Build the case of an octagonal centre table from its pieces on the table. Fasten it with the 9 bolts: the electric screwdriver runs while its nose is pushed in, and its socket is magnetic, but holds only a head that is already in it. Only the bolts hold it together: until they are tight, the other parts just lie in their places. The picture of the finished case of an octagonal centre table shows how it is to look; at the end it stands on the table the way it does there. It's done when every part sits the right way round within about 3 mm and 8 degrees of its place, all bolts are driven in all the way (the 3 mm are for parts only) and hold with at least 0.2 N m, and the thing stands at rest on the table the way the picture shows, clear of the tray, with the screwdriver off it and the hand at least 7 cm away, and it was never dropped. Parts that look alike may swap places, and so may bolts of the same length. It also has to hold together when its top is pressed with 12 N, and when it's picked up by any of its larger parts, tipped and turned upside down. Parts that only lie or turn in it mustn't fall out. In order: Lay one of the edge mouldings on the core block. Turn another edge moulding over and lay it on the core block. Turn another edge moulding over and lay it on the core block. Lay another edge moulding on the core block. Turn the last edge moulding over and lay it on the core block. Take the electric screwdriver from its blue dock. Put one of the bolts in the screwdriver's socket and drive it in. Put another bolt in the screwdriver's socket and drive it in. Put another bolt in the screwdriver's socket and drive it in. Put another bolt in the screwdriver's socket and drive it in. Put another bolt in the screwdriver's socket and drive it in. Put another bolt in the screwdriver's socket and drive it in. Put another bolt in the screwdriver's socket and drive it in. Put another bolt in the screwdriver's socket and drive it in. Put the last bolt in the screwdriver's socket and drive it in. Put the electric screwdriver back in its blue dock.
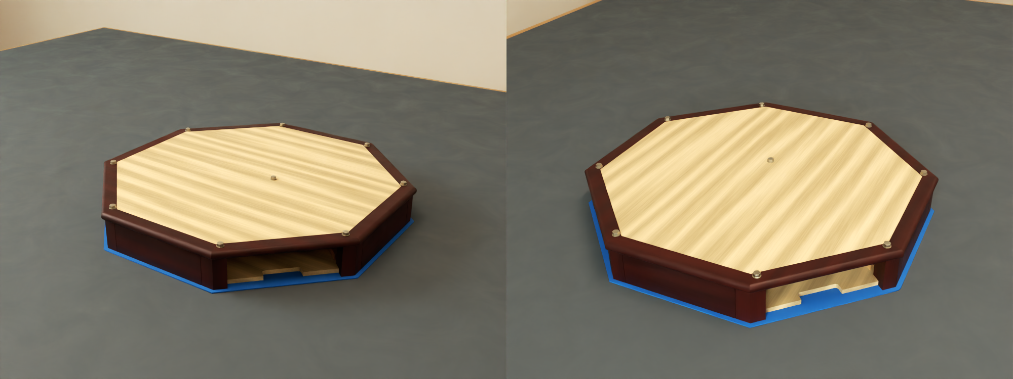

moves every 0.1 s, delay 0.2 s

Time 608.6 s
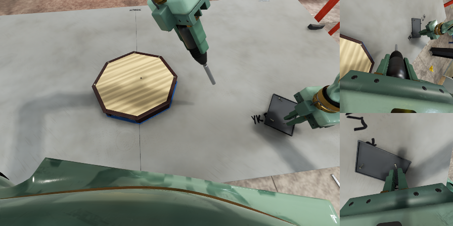C565 R602616296500600500511500401010e636538236 L517560319554584492557457430036e416527313

hold
hold
hold
hold
hold
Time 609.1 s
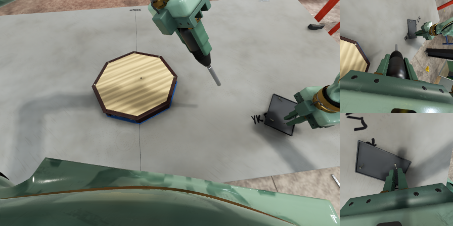C565 R602616296500600500511500401010e636538236 L517560318556582492556455430036e416528313

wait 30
R500503499
R500507499
R500510499
R500510500
R500508500
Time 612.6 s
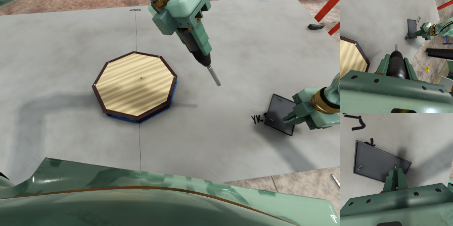C565 R602619296500600500511500401010e636538237 L517560318556582492556455430036e416528313

R500505499
R500503499
R500502499
hold
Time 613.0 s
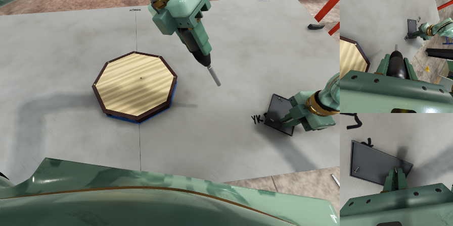C565 R602622296500600500511500401010e636539237 L517560318556582492556455430036e416528313

R499501499
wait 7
R500501499500500501490
hold
R500501500500500500500
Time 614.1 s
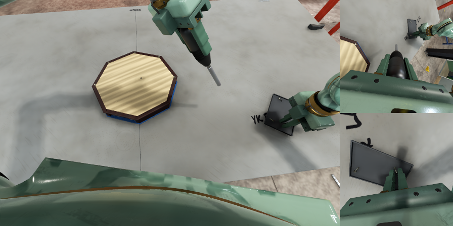C565 R602622296500600500511500401006e636539237 L517560318556582492556455430036e416528313

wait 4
R499500500
R499498500
R499492500
R499484499500501500500
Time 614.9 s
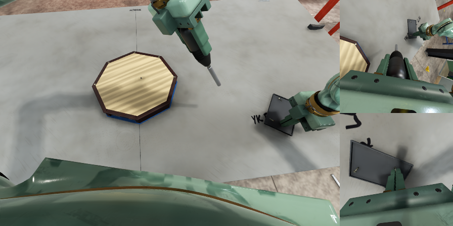C565 R602622296500600500511500401002e636539237 L517560318556582492556455430036e416528313

R495481501500509502500
R488483503500520505500
R482487506499530507500
R478492507498536509500
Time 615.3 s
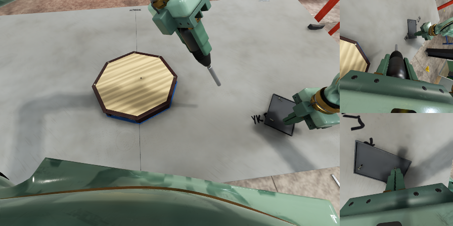C565 R600616297498600501501501400002e636538236 L517560318556582492556455430036e416528313

R476494508497540511500
R474493508495542511500
R474493509494542511500
R475493509493540511500
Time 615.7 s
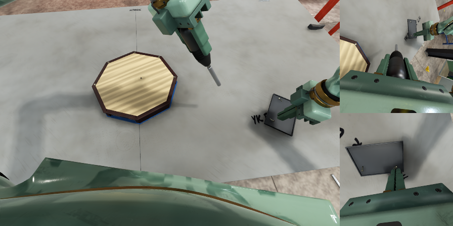C565 R591612300485599502449494414002e635538239 L517560318556582492556455430036e416528313

R475493508491540512500e498497508
R474493508489541512500
R474492508487542513500
R474492508486541513500
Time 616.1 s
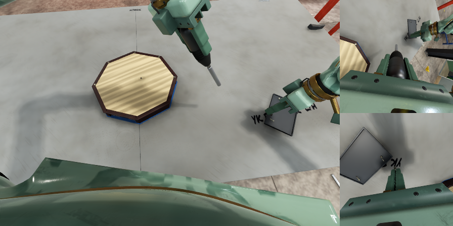C565 R580609304470595503412474460002e634537244 L517561318556582492556455430036e416528313

R475492508485539512500
R475493507484537512500
R475493508482537513500
R475492509480538514500e496497510
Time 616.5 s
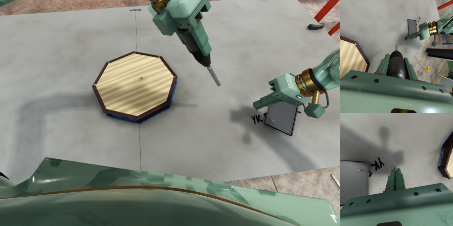C565 R569606307456590505413456523002e633538247 L517561318556582492556455430036e416528313

R474491509478537514500
R474491508477536514500
R475492508476535514500
R476492508476532513500
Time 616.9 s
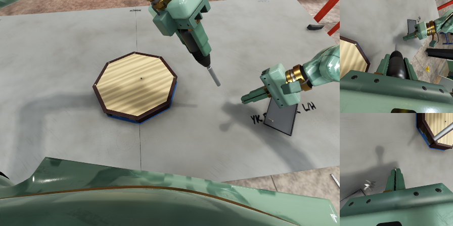C565 R558604312442581506450458576002e631538253 L517561319556582492556455430036e416528313

R477491507476529513500
R477491507477527512500
R482491506482520509500
R487490504490511505500
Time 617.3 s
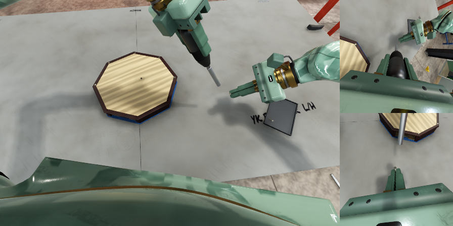C565 R547600315431572508498487599002e629538257 L517561319556582492556455430036e416528313

R492491501e498493505
R495493500500501501500
R497495500
hold
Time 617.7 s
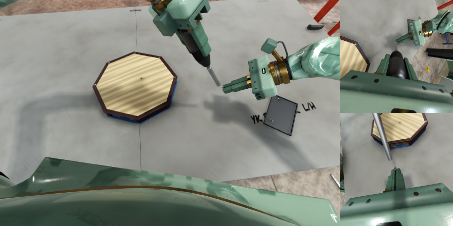C565 R542597316427568509513500599002e628536259 L517561319556582492556455430036e416528313

hold
hold
R500500499
hold
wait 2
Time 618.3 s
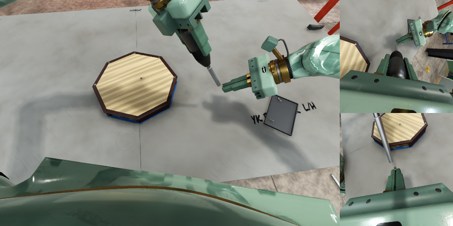C565 R542596316427568510513500599002e628535259 L517561319556582492556455430036e416528313

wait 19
R498498499
R495497497
R493496497
R493496497499500500500
R495496498
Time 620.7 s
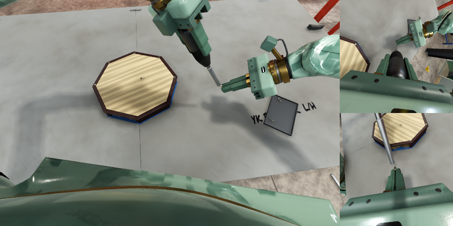C565 R540595316427568510513500599002e628535260 L517561319556582492556455430036e416528313

hold
R499498499
R499498499
R498497500
